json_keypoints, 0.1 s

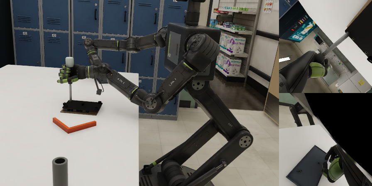R 415 -466 39, -17 -4 -99, -26 97 0, 0, tips 17 36 106, 19 58 108, 6 44 74, -10 40 66, -21 39 60. L 652 -1 147, 86 51 -4, -50 86 12, 0, tips 34 -65 102, 20 -39 67, 6 -37 67, -10 -33 63, -22 -31 61. Base. Camera 553 1269 507, -22 -92 -31, -98 21 7
{"right": {"points": [435.2, -460.7, 156.7, 417.6, -475.4, 38.5, 412.4, -455.7, 38.6], "thumb": [17.3, 35.6, 106.3], "index": [18.7, 58.3, 108.1], "middle": [5.9, 43.8, 74.3], "ring": [-9.6, 40.4, 66.0], "little": [-21.2, 39.0, 59.8]}, "left": {"points": [548.1, -61.7, 151.7, 646.6, 7.6, 148.5, 656.5, -9.6, 146.2], "thumb": [34.4, -65.3, 101.8], "index": [19.6, -39.0, 67.0], "middle": [5.7, -37.4, 67.1], "ring": [-9.9, -32.5, 63.1], "little": [-21.8, -31.1, 60.8]}, "base": [0.0, 0.0, 0.000]}

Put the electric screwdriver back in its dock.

{"right": {"points": [435.4, -460.9, 156.6, 417.8, -475.4, 38.4, 412.6, -455.9, 38.5], "thumb": [17.4, 35.8, 106.3], "index": [18.6, 58.1, 108.1], "middle": [5.8, 43.7, 74.3], "ring": [-9.7, 40.3, 65.8], "little": [-21.0, 39.2, 59.2]}, "left": {"points": [547.8, -61.5, 145.8, 646.1, 8.1, 143.5, 656.1, -9.1, 141.0], "thumb": [34.4, -67.4, 99.8], "index": [20.3, -45.9, 56.0], "middle": [5.5, -44.3, 58.0], "ring": [-11.1, -43.6, 53.1], "little": [-21.7, -39.9, 49.6]}}
